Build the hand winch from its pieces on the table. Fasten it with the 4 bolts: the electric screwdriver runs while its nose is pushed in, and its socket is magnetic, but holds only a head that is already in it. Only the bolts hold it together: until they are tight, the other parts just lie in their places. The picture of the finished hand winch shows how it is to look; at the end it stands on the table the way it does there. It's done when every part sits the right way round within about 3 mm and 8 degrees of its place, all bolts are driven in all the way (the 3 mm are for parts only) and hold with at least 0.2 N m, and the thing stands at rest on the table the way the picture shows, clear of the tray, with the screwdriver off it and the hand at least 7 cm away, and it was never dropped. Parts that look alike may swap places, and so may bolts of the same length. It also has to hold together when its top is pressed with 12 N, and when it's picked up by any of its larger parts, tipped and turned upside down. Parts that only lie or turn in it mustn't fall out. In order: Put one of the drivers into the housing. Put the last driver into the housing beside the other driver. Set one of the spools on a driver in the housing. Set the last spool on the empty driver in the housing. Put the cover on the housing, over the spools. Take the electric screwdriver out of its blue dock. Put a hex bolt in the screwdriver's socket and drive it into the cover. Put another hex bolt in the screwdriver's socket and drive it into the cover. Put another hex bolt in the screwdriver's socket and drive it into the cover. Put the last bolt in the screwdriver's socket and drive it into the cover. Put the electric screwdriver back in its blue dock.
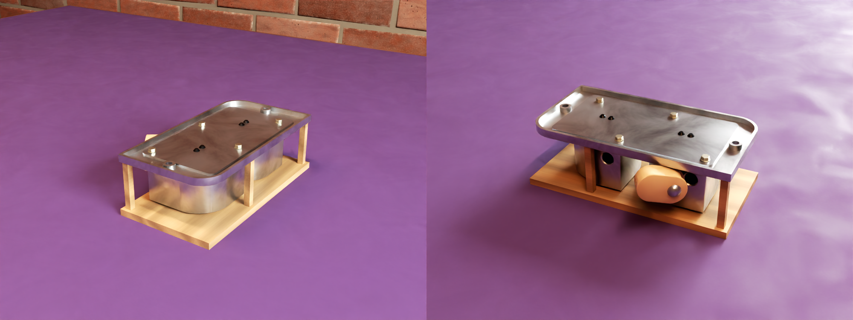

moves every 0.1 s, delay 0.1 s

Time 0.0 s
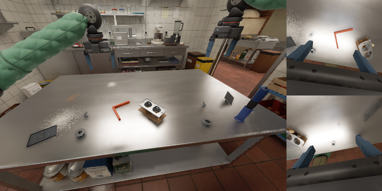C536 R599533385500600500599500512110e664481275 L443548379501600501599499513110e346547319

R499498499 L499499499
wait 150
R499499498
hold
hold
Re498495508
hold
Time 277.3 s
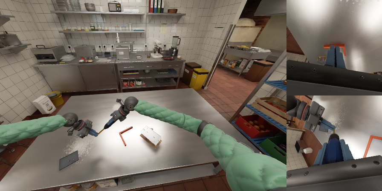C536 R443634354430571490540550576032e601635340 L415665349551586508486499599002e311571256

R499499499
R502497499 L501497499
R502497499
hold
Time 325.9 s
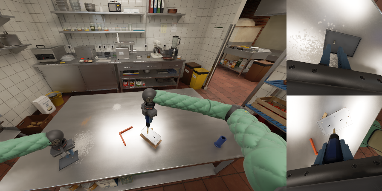C536 R509637362500600500559500419032e632603342 L373684324499600499417499444019e306569235

hold
hold
hold
hold
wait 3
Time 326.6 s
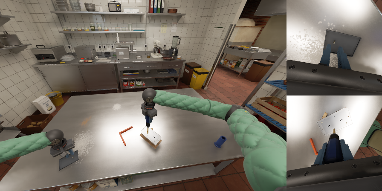C536 R509637361500600500559500419032e632603342 L373684323499600499417498444019e306569235

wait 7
L501498498501501500490
L502499497501503500500
L503500495500506500500
L504503493500510500500
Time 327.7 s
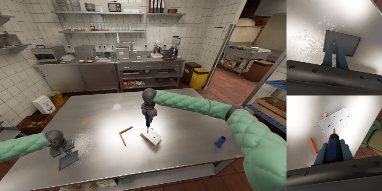C536 R509637361500600500559500419032e632603342 L373684323499600500416499446008e306569234

L503506493500510500500
L502508495500506500500
L502507498500503500500
L501505499
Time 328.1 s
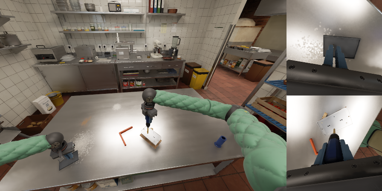C536 R509637362500600500559500419032e632603342 L374687321499600499410499456008e306570234

L501502499
L501500499
hold
L501499499
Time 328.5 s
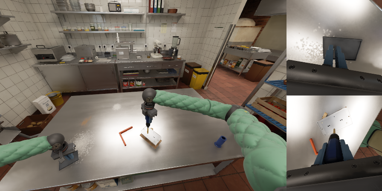C536 R509637361500600500559500419032e632603342 L374689320499600499410499457008e306570235

hold
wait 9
L501501499
L501503499
L501504499
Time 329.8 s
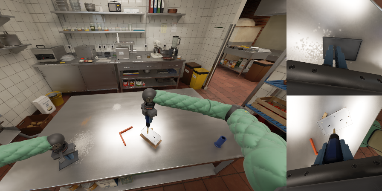C536 R509637361500600500559500419032e632603342 L374689321499600499410499457008e306571235

L501504499
L501504499
L501504499501500500500
L501504499
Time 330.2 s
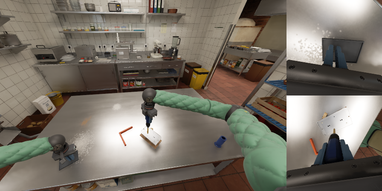C536 R509637361500600500559500419032e632603342 L374692320499600499410499457008e306571236

L501503499e501500510
L501502499
L501501500
L501502499
